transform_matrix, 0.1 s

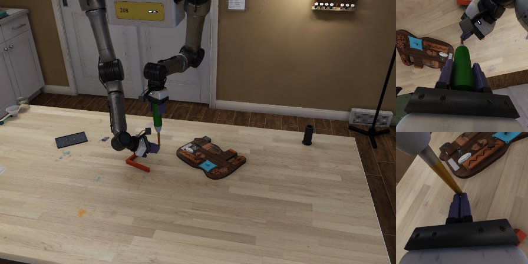R 211 68 814, -51 71 -48, 85 50 -15, 2. L 203 86 1020, 1 -1 -100, -46 -89 1, 37. Base. Camera 1520 552 1780, -83 -18 -53, -21 98 0
right matrix: -0.135 0.850 -0.508 0.211 0.488 0.504 0.713 0.068 0.862 -0.152 -0.483 0.814; gripper: 0.002
left matrix: 0.887 -0.462 0.006 0.203 -0.462 -0.887 -0.013 0.086 0.011 0.009 -1.000 1.020; gripper: 0.037
base: 0.000 0.000 0.000

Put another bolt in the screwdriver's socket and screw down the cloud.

right matrix: -0.136 0.850 -0.510 0.211 0.487 0.505 0.712 0.068 0.863 -0.152 -0.482 0.814; gripper: 0.000
left matrix: 0.886 -0.463 0.017 0.204 -0.463 -0.887 -0.010 0.086 0.020 0.001 -1.000 1.021; gripper: 0.000
